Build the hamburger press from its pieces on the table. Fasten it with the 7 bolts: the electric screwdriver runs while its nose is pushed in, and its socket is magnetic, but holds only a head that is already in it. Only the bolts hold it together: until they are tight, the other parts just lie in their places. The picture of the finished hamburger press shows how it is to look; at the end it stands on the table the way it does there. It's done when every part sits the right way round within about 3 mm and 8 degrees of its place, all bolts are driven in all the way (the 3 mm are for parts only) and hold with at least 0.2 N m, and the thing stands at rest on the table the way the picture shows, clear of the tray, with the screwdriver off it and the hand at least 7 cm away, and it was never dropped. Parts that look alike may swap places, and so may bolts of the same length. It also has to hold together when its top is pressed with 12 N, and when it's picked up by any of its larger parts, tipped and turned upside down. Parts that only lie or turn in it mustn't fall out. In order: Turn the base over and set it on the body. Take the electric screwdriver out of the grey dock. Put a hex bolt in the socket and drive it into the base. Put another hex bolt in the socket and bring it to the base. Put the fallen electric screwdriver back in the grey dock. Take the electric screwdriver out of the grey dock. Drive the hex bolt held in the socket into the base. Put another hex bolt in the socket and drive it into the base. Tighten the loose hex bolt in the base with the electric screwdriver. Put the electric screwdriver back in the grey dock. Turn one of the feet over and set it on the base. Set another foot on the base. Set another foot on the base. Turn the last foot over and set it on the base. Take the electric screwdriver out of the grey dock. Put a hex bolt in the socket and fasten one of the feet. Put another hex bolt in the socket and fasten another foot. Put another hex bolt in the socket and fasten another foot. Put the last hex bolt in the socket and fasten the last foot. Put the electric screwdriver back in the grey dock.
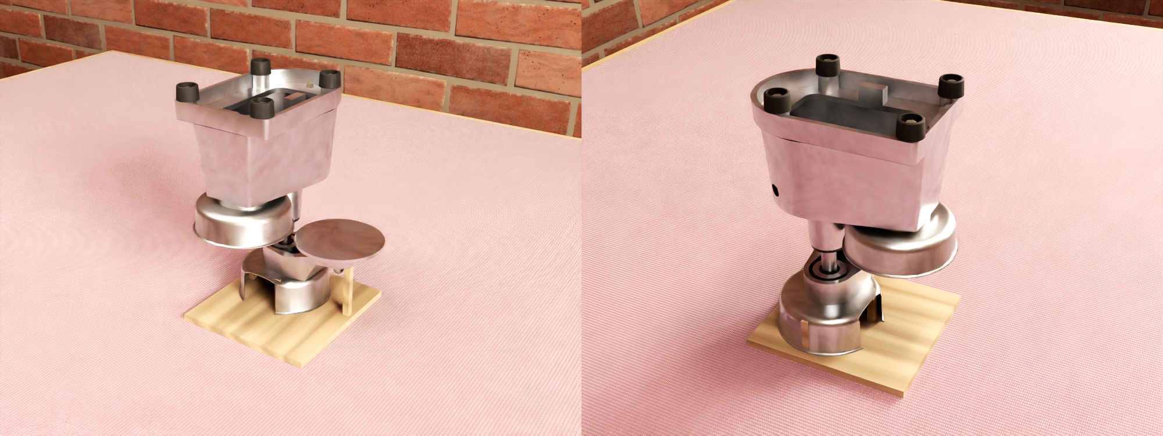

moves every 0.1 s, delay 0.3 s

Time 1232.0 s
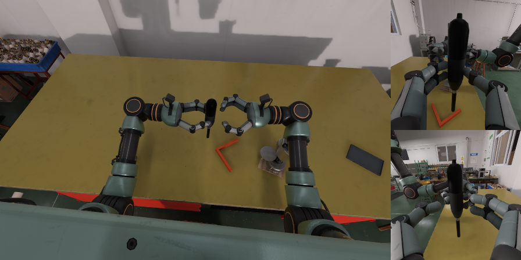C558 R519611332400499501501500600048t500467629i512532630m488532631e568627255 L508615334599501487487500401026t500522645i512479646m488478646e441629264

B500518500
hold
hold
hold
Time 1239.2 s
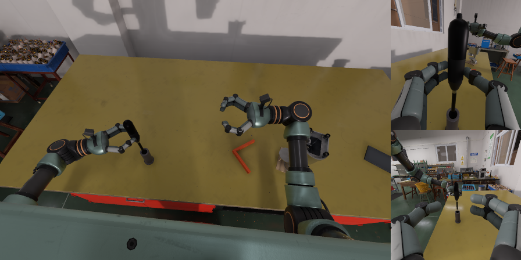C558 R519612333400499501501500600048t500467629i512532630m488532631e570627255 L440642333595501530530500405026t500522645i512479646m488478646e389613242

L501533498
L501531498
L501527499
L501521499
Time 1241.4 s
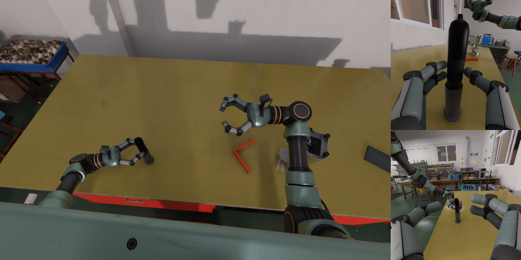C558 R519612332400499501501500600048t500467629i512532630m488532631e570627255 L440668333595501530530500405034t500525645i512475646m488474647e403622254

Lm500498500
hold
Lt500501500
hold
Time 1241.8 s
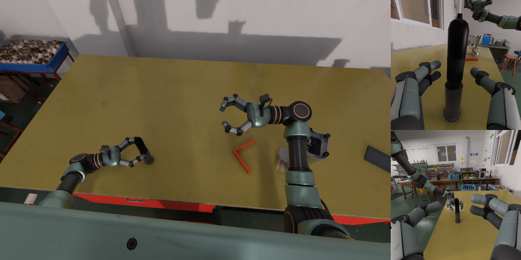C558 R519612333400499501501500600048t500467629i512532630m488532631e570627255 L440668333595501530530500405059t500538645i512463646m488462647e403622254

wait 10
R500499496 L499499499t500504500i500496500m500496500
R499499491 L495499498
R498499484 L489498496t500507500i500493500m500493500
R498498474 L482497494t500508500i500492500m500492500
R497499465 L477495491
R495499457 L474494490t500508500i500491500m500491500
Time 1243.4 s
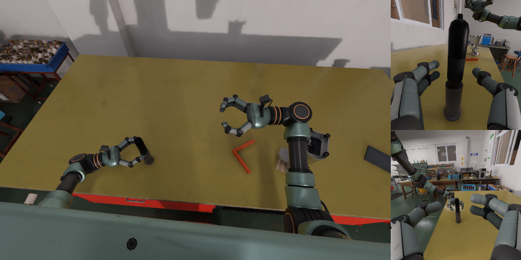C558 R519611330400499501501500600048t500467629i512532630m488532631e570628252 L438668332595501530530500405066t500542645i512459646m488459647e402622254

R494499454 L477494491t500506500
R494499452 L482495493
R494500450 L488496495
R495499449
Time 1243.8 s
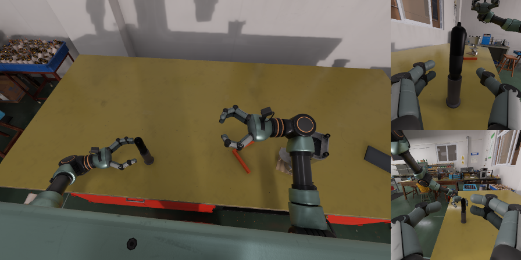C558 R517611316400499502502500600048t500467629i512532630m488532631e570631237 L429667329595501530530500405083t500551645i512450647m488450647e397619254

R496499451
R496499457
R497499466
R498499477
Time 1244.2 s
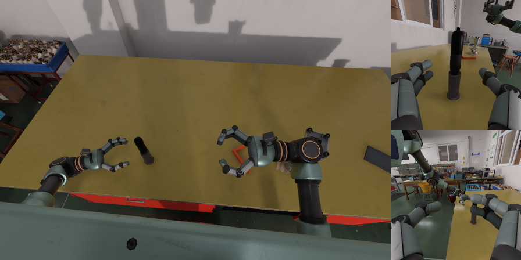C558 R514611296400500502502500600048t500467629i512532630m488532631e572630217 L424666328595501530530500405089t500553645i512448647m488447647e396618254

R499500487
R500500494
hold
hold
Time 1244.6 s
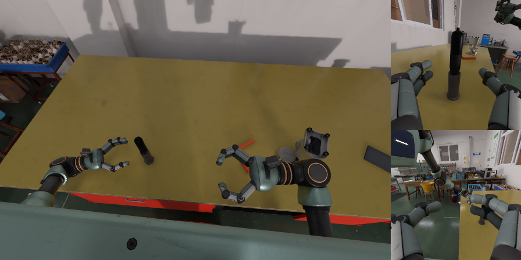C558 R512611284400499501501500600048t500467629i512532630m488532631e573627206 L425666329595501530530500405089t500553645i512448647m488447647e396618254

hold
hold
hold
hold
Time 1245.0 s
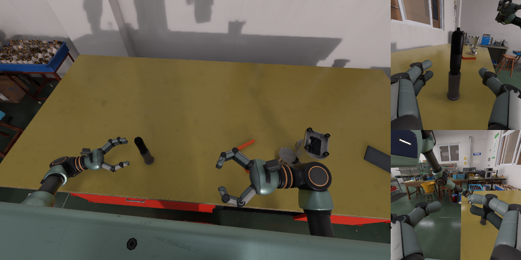C558 R512611283400499501501500600048t500467629i512532630m488532631e573627206 L425666328595501530530500405089t500553645i512448647m488447647e396618254

hold
hold
hold
hold
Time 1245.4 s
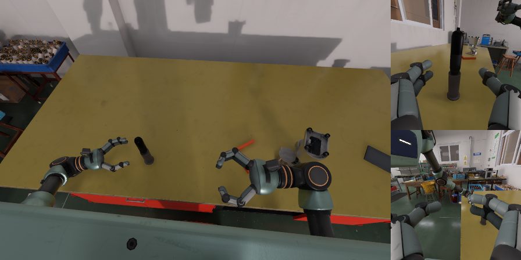C558 R512611283400499501501500600048t500467629i512532630m488532631e573627206 L425666328595501530530500405089t500553645i512448647m488447647e396618254

hold
hold
hold
hold
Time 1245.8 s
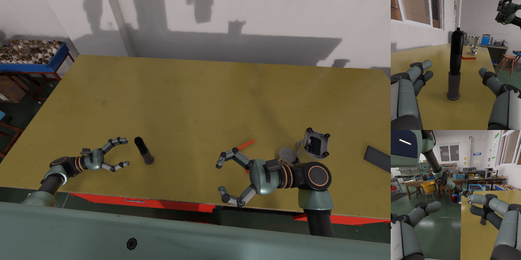C558 R512611283400499501501500600048t500467629i512532630m488532631e573627206 L425666328595501530530500405089t500553645i512448647m488447647e396618254

done
